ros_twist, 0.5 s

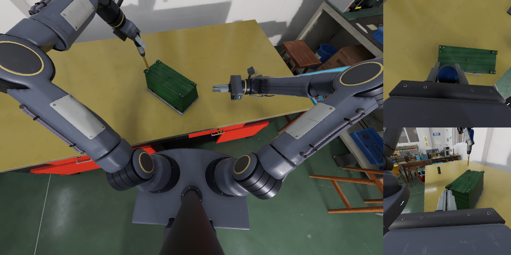R 452 -90 970, 0 99 -15, 100 0 0, 2. L 612 270 1074, 35 -25 -90, -59 -81 0, 36. Base. Camera 32 3 1469, 39 2 -92, 5 -100 0

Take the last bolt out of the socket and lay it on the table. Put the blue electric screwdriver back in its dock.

right_twist: {linear: {x: 0.000, y: 0.000, z: 0.000}, angular: {x: 0.00, y: 0.00, z: 0.00}}
right_gripper: {position: 0.000}
left_twist: {linear: {x: 0.012, y: 0.030, z: -0.036}, angular: {x: 0.00, y: -0.01, z: -0.05}}
left_gripper: {position: 0.000}
cmd_vel: {linear: {x: 0.000, y: 0.000}, angular: {z: 0.000}}
